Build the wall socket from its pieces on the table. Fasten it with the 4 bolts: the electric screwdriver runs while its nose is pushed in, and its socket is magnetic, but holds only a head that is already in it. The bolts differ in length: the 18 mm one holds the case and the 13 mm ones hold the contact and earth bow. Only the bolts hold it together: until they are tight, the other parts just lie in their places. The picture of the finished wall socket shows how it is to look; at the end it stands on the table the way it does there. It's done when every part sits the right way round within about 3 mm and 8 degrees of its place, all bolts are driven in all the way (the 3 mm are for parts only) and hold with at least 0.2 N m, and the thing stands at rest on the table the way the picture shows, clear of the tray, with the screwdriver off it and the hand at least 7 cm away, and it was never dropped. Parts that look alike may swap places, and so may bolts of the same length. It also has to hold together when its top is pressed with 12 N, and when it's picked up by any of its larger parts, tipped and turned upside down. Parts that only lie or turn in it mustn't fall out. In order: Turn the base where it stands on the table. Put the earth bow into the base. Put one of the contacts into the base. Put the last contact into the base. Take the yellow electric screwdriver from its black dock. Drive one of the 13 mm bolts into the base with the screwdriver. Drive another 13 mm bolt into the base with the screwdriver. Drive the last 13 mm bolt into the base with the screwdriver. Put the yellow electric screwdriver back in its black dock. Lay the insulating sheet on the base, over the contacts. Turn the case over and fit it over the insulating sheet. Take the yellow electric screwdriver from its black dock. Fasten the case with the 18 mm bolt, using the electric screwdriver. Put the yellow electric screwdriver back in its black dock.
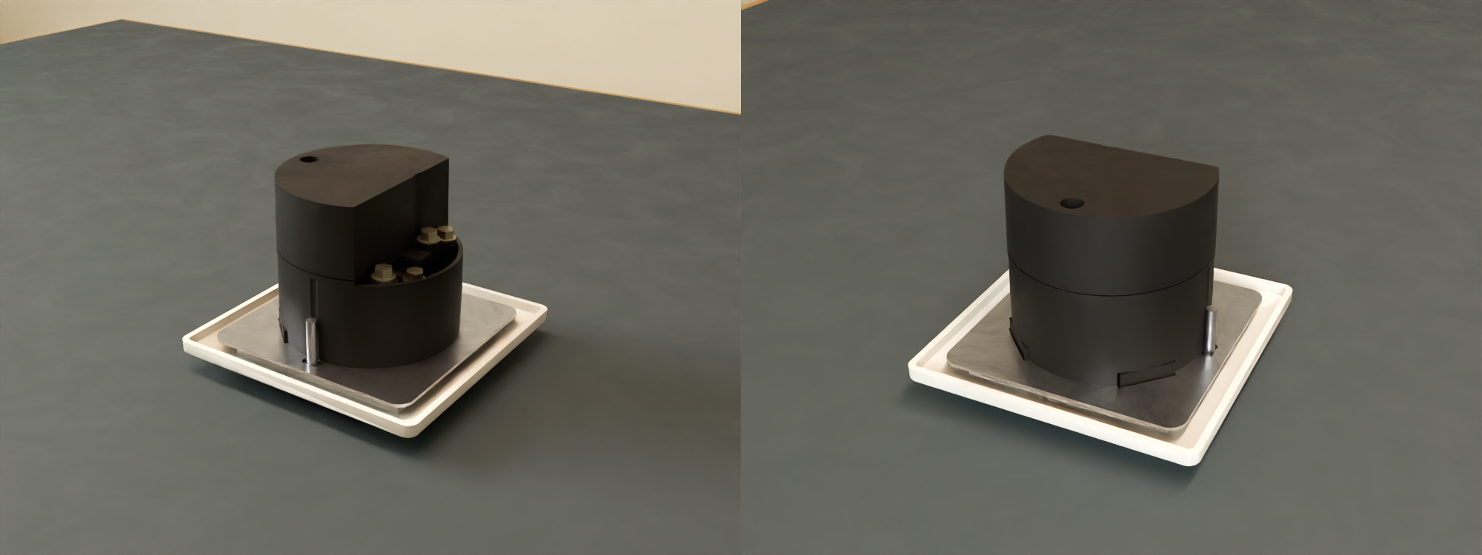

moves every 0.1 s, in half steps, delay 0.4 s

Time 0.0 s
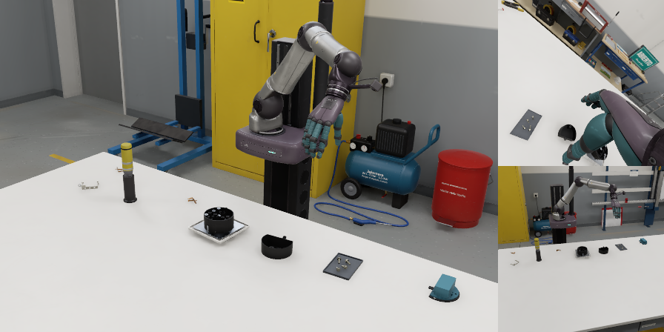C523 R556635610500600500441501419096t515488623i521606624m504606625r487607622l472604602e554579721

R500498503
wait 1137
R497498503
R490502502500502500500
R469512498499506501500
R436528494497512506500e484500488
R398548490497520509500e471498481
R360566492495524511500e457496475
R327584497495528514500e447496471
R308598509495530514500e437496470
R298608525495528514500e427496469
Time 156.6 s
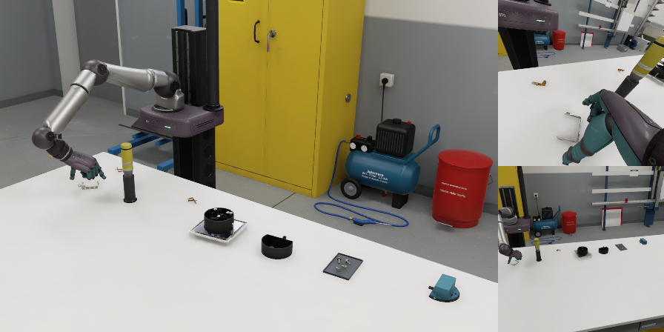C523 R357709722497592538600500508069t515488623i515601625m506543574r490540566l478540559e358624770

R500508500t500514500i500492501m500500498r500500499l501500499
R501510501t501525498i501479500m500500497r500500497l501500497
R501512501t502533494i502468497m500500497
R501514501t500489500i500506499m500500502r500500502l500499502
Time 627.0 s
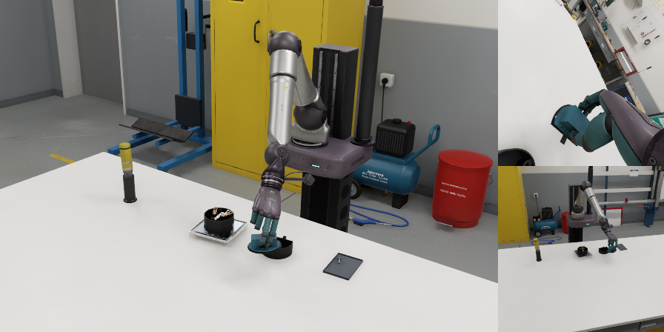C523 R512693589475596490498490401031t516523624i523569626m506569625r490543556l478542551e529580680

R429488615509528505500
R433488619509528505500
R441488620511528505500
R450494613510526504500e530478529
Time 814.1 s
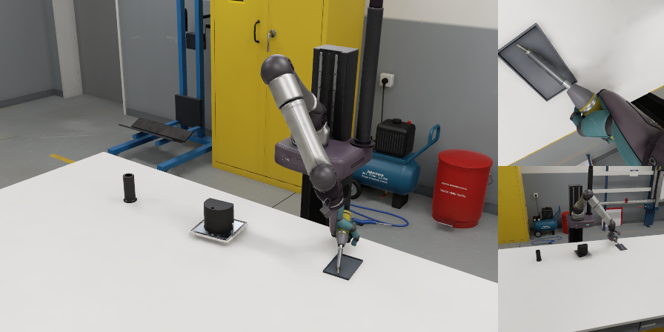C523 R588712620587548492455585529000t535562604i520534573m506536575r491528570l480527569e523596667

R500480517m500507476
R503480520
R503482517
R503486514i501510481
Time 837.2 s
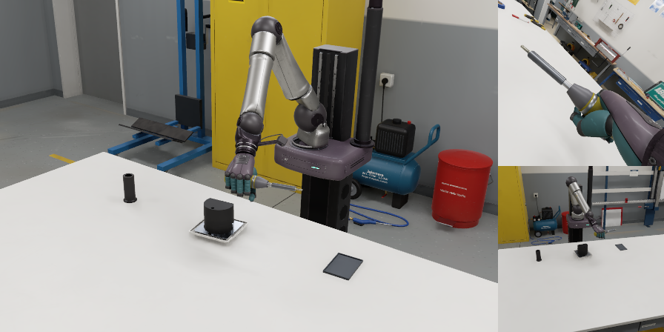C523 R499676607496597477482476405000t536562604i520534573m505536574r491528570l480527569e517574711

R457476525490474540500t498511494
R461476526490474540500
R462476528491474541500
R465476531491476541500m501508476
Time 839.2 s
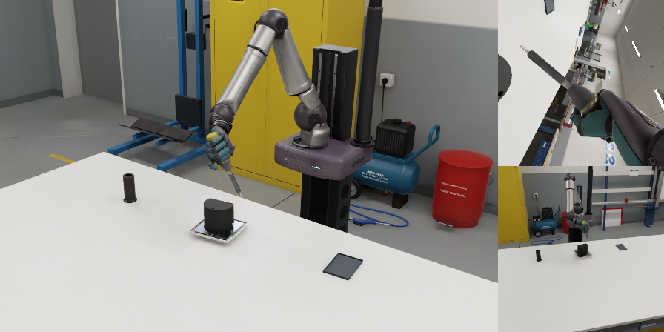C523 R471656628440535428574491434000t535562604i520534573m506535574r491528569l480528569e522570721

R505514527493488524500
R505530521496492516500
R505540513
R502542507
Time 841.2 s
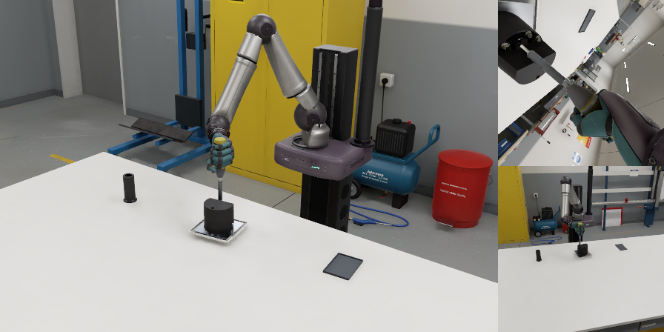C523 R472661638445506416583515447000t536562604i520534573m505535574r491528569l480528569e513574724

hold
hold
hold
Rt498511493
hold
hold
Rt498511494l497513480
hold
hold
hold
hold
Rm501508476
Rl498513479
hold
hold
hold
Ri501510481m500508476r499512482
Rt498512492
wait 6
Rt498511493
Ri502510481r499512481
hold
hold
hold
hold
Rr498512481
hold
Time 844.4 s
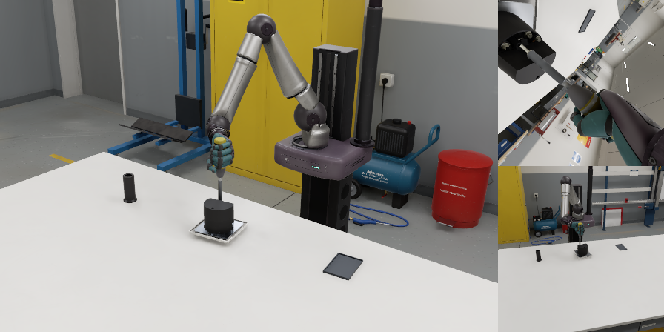C523 R472661638445506416583515447000t535562604i519534573m506535574r492528569l480528569e513574724

hold
hold
hold
hold
hold
Rm500508476
hold
hold
hold
hold
hold
Rl498513478
hold
hold
hold
hold
hold
Rt499511494
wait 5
Rt498512492
hold
R501500499
R501502496
R500504492r499512481
R500504492
Rl497513479
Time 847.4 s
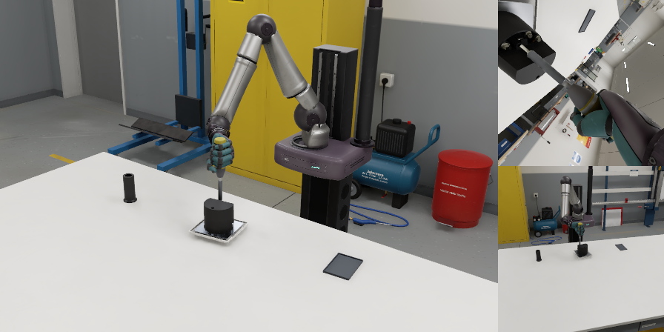C523 R472661638445506416583515447000t536562604i519534573m505535574r491528569l480528568e513574724

R501500499
hold
Rt498511493l498513479
hold
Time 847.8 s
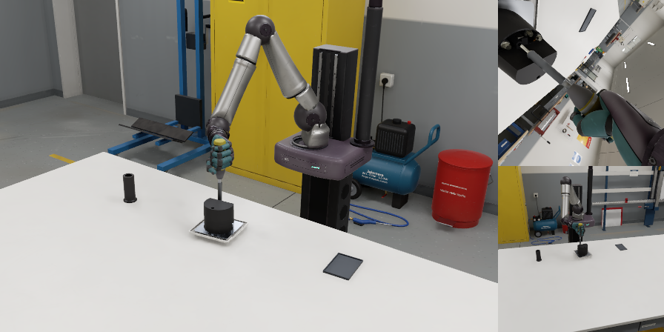C523 R472662637445506416583515447000t536562604i519534573m505535574r491528569l480528568e511575723

hold
hold
hold
hold
hold
hold
hold
hold
hold
hold
hold
hold
hold
hold
hold
Rr498512481
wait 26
Rr499512481
hold
hold
hold
hold
hold
hold
hold
hold
hold
hold
hold
hold
hold
hold
R503500500
R503502500
R503506500
R501506501
R500506503
R501498501l498514479
hold
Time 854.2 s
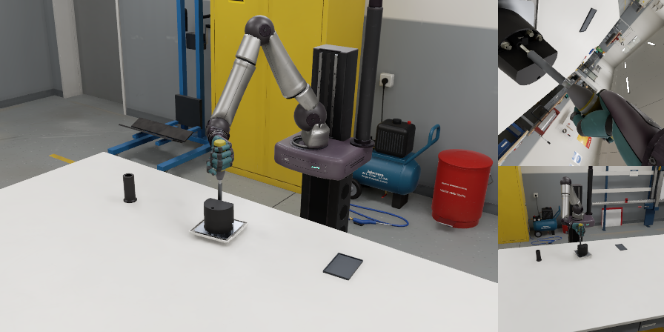C523 R472662636445506416583515447000t536562604i519534573m505535574r491528569l480528568e511575723

hold
hold
hold
hold
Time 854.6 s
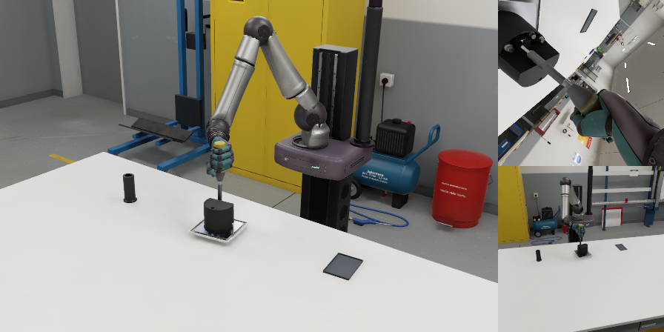C523 R472663637445506416583515447000t536562604i519534573m505535574r491528569l480528568e510576723

hold
Rr498512481l498513479
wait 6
Rl497513479
hold
hold
hold
hold
Rl498513479
hold
hold
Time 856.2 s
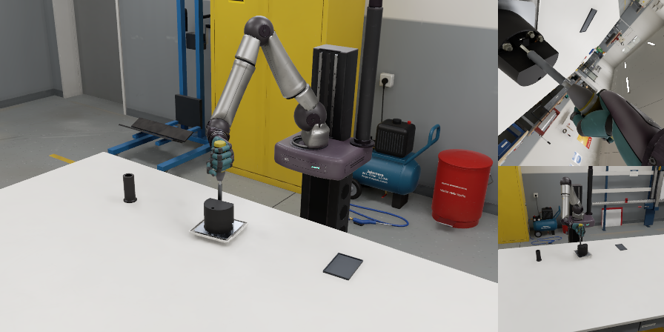C523 R472663636445506416583515447000t536562604i519534573m505535574r491528569l480528568e510576723

hold
hold
Ri502511482
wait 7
Rr499512481
hold
hold
hold
Rt497511494
hold
hold
hold
hold
Rt498512493
hold
Ri502510481
Rl498514479
hold
hold
Rt498512492
hold
hold
hold
Rt499512493l498513479
hold
hold
Rt498512492
hold
hold
hold
Rl497513479
R500496503
R500494503
hold
hold
R501500501
R501504501
R501508501
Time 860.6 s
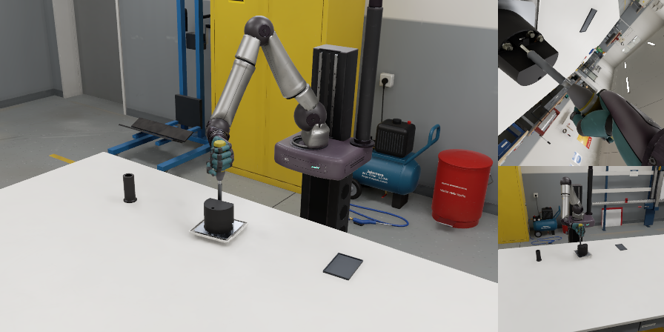C523 R472663637445506416583515447000t536562604i520534573m505535574r491528569l480527568e511576723

R501508501r498512482l498514479
R501508501
R501506501t498511493
R501506501
R501506501
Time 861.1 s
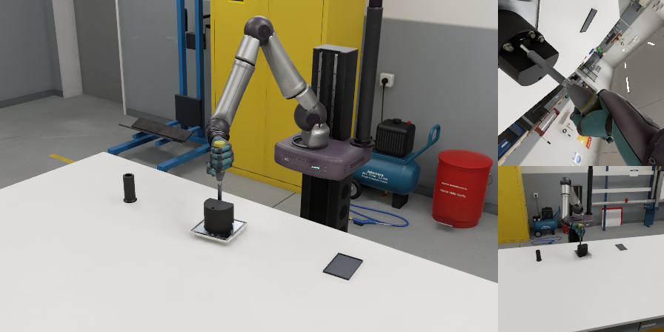C523 R472663637445506416583515447000t536562604i520534573m505535574r491528569l480527568e510576723

R501506501
R501506501
hold
R501498501t497511494
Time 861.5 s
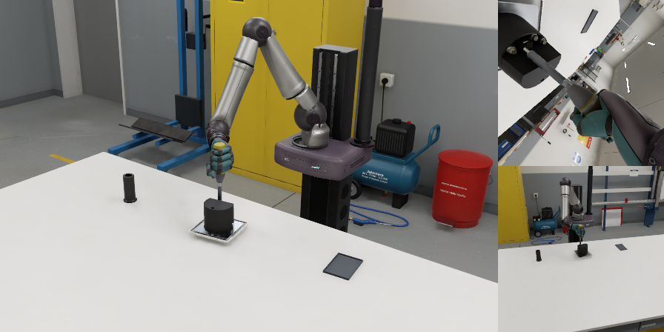C523 R472665637445506416583515447000t536562604i520534573m505535574r491528569l480528568e509577722

hold
hold
hold
hold
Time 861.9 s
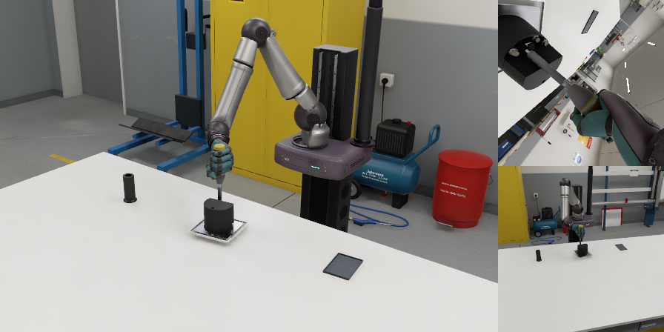C523 R472666637445506416583515447000t536562603i520534573m505535574r491528569l480528568e508577722

R501496501r499512481l497513480
hold
hold
Ri501510481
Rt498512492
Rl498513479
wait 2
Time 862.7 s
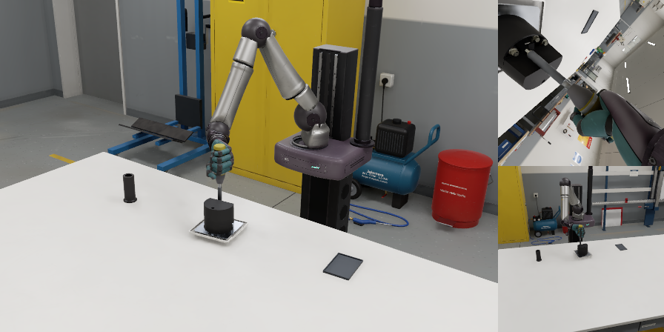C523 R472665637445506416583515447000t535562604i519535573m505535574r491528569l480528569e508577722

hold
hold
Ri502510481
hold
hold
hold
Rt499511493
hold
hold
hold
hold
hold
Rr498512481
hold
Rt498511493
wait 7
Rt497511494
hold
hold
hold
hold
Rl498513478
hold
hold
hold
Rt498512493r499512481
hold
Rt498512492
hold
hold
hold
hold
Rl498513479
hold
Rt499511493
hold
hold
hold
hold
hold
Rt498511493
hold
hold
hold
hold
R501500501
R501504501
R501508501
R501510501
R501510501
hold
R501504501t497511494m501508476
hold
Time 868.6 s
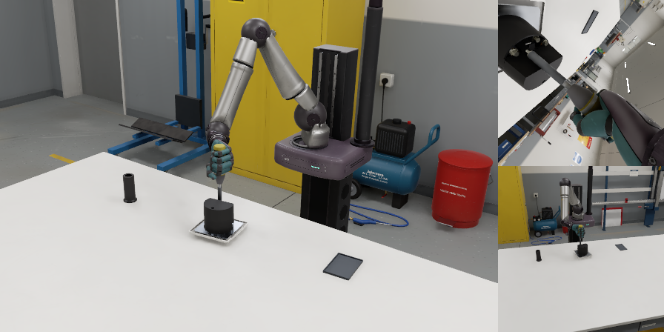C523 R472666636445506416583515447000t536562603i520534573m505535574r491528569l480528568e508577722

R503506503
hold
hold
R501506501500500500500
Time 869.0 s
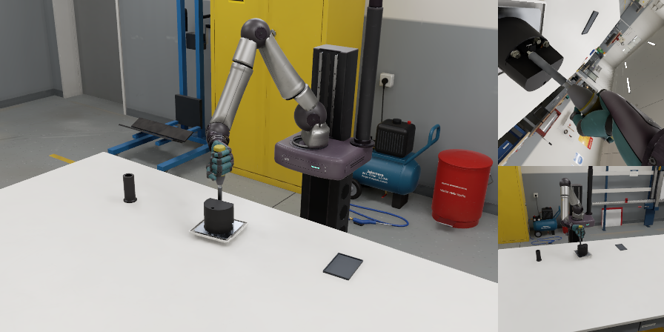C523 R472666636445507416583515447000t536562604i519534573m506535574r491528569l480528568e508578722

Rm500508476
hold
R502506504
Rt498512492
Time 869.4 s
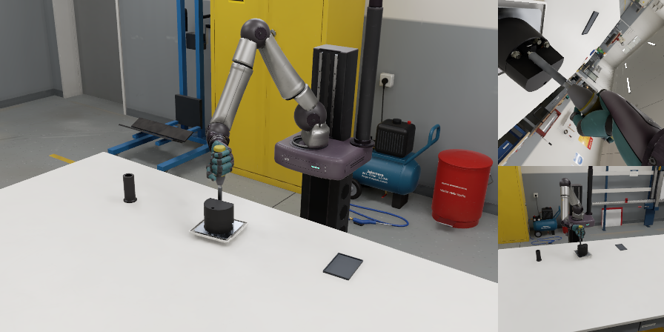C523 R472667636445507416583515447000t535562604i519534573m506535574r491528569l480528568e507578722

R502506504
hold
R503506503r498512482
R503506503
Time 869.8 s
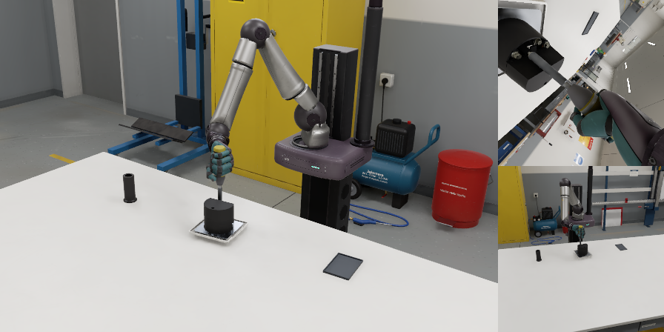C523 R472667636446507416583515447000t535562604i519534573m505535574r491528569l480528568e507578722

hold
R503506503
Rt499511493l497513479
R501506501
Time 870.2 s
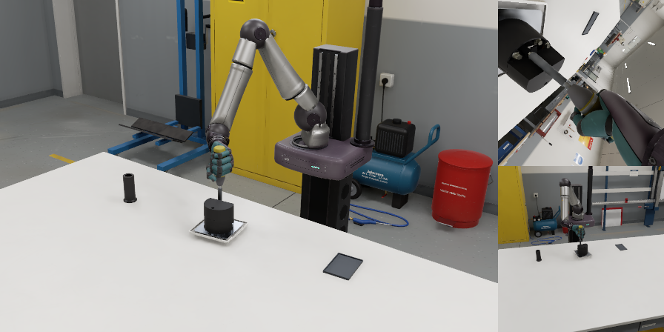C523 R472667636446507416583515447000t535562604i519534573m505535574r491528569l480528568e507578722

hold
R500506503l498513479
R502506504
hold
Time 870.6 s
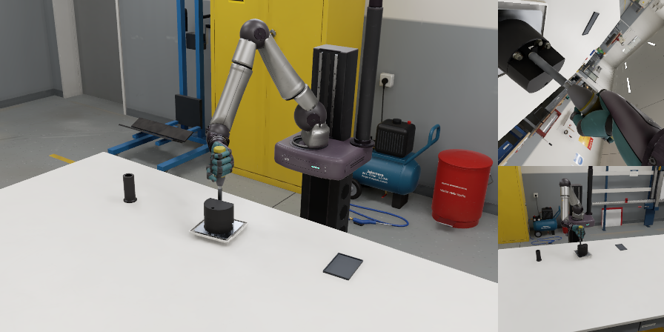C523 R472668636446507416583515447000t536562604i519534573m505535574r491528569l479527568e507578722

R502506504
Rr499512481
R503506503t498511493
R503506503
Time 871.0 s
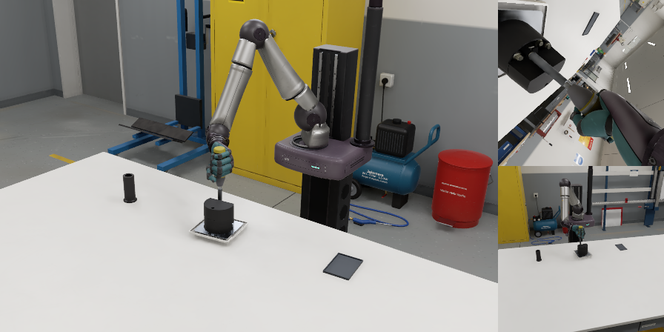C523 R472668636446507416583515447000t536562604i519534573m505535574r491528569l479527568e507578722

hold
hold
hold
Rl499514479
